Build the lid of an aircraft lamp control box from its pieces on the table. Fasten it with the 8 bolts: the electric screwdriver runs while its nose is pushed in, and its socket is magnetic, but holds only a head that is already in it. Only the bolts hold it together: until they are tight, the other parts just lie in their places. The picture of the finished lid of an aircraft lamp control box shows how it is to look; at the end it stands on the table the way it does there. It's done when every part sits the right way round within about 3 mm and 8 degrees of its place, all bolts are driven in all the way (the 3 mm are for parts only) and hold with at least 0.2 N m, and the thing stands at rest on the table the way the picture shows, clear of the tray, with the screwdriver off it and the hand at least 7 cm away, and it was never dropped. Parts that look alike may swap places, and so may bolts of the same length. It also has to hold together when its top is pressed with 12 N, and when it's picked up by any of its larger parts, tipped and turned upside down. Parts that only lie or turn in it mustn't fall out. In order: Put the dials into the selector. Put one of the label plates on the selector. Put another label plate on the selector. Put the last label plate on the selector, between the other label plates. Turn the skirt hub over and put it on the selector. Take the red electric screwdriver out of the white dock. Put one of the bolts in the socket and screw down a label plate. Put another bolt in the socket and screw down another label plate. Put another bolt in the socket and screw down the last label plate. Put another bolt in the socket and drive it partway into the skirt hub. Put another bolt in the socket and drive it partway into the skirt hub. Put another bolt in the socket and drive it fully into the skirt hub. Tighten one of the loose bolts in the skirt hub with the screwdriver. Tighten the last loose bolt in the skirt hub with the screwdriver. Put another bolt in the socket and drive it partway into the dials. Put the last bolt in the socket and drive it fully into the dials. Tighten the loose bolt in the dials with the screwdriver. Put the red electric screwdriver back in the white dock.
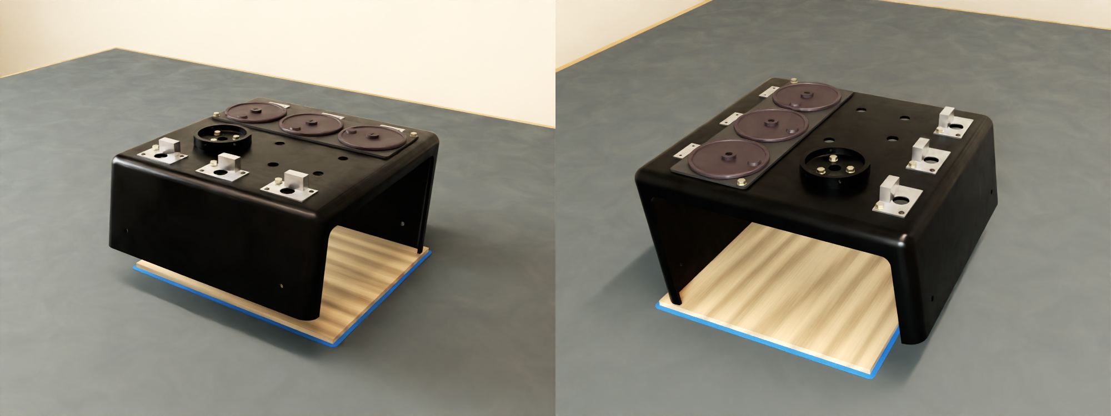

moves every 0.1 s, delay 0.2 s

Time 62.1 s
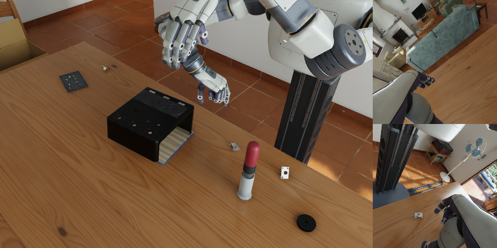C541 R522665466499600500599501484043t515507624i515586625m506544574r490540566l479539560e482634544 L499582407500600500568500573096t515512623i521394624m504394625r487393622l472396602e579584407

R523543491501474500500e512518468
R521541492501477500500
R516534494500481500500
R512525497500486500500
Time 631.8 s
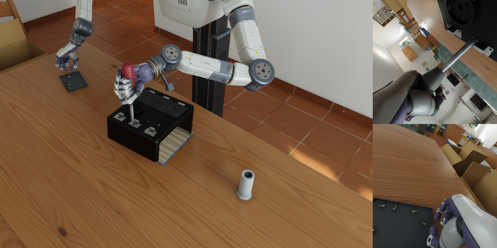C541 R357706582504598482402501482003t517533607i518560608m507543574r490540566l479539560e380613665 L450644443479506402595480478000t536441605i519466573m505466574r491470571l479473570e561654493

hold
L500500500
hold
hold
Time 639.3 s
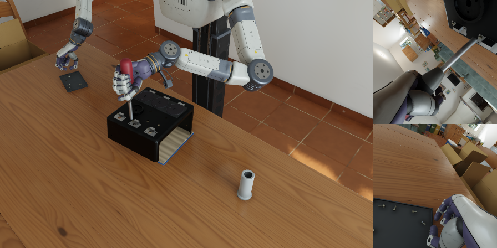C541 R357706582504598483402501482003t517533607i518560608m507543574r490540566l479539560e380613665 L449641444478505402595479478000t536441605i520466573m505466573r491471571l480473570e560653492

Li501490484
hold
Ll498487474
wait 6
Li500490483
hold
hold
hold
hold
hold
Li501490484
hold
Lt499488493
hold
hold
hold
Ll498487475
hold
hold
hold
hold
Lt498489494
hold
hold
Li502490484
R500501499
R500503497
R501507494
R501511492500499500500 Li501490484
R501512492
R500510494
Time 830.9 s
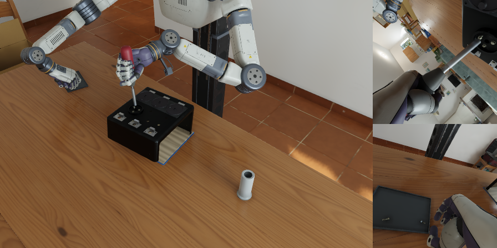C541 R367705546489598516598508521004t517533607i518560608m507543574r490540566l479539560e389638596 L448640462478506403595480478000t536435602i519465573m505468572r491472568l479472568e556661497

L499502500
L501502501
L501501501l498488477
L500501500
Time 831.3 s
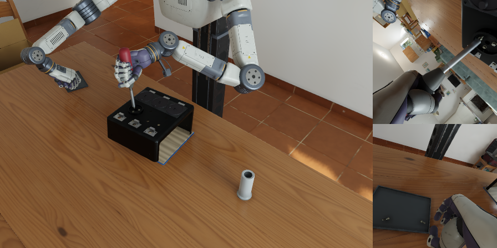C541 R367705546489598516598508521004t517533607i518560608m507543574r490540566l479539560e389638597 L447641462478506403595480478000t536435602i519465573m505468572r491472568l479472567e555661497

L500501500
L500502500
L500499500
hold
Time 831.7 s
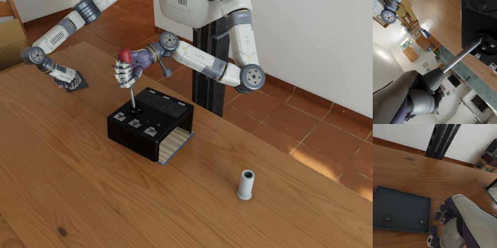C541 R367705547489598516598508521004t517533607i518560608m507543574r490540566l479539560e389638597 L447642462478506403595480477000t536435602i519465573m505468572r491472568l479472567e555661498

L500499500
Lt498491494r499484487
hold
hold
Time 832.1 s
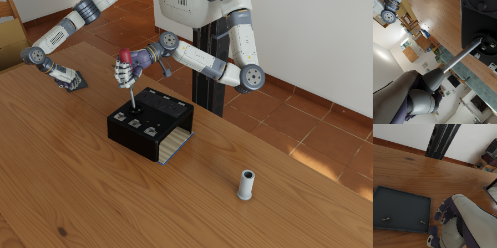C541 R367705546489598516598508521004t517533607i518560608m507543574r490540566l479539560e389638597 L447642462478507403595480477000t536435602i519465573m505467572r491472568l479472567e555661498

Ll499487477
Lr498485485
hold
hold
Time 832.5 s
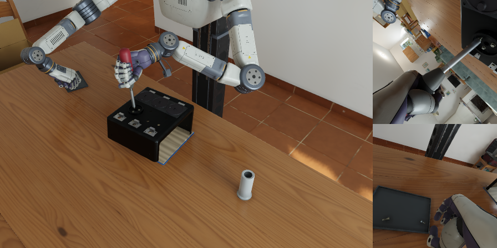C541 R367705546489598516598508521004t517533607i518560608m507543574r490540566l479539560e389638597 L447642462478507403595480477000t536435602i520465573m505467572r492471569l479472567e555661498

hold
hold
Lr498486484
hold
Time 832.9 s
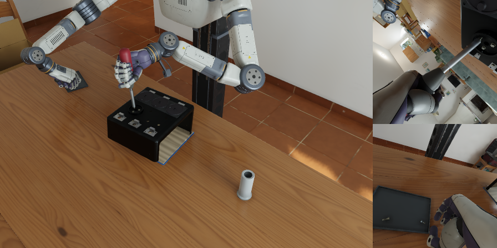C541 R367705546489598516598508521004t517533607i518560608m507543574r490540566l479539560e389638597 L447642462478506403595480477000t536435602i520465573m505467572r491471569l479472567e555661498

L501500501
L502500501
hold
L500500501
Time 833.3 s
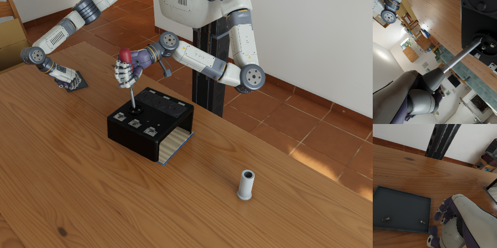C541 R367705546489598516598508521004t517533607i518560608m507543574r490540566l479539560e389638597 L447642462478506403595480477000t536435602i520465573m505468572r491471569l479472567e555661498

hold
L499500501l498487478
hold
L499500500r498486484
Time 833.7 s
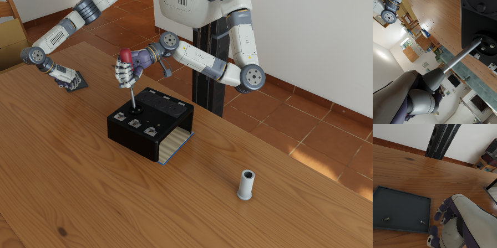C541 R367705546489598516598508521004t517533607i518560608m507543574r490540566l479539560e389638597 L447642462478506403595480478000t536435602i520465573m505468572r491471569l479472567e555662498

L500500499
Lr499486483
L501500499
hold
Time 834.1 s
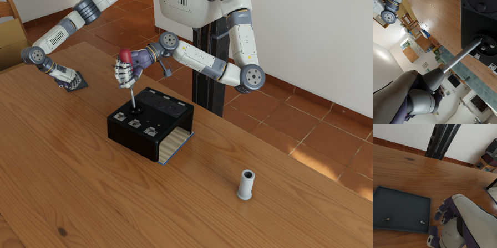C541 R367705547489598516598508521004t517533607i518560608m507543574r490540566l479539560e389638597 L447642462478507403595480477000t536435602i520465573m505468572r491471569l479472567e555661498

L502500500
L502500501l499487478
hold
L500500502
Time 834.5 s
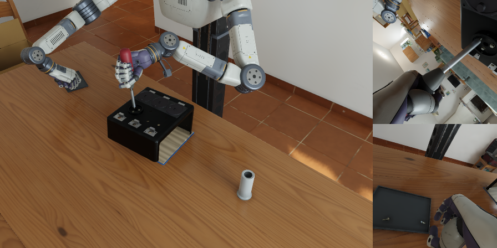C541 R367705547489598516598508521004t517533607i518560608m507543574r490540566l479539560e389638597 L448642462478507403595480477000t536435602i520465573m505467572r491471569l479472567e556661498

hold
L499500502
L498500501r498486483
L498500500
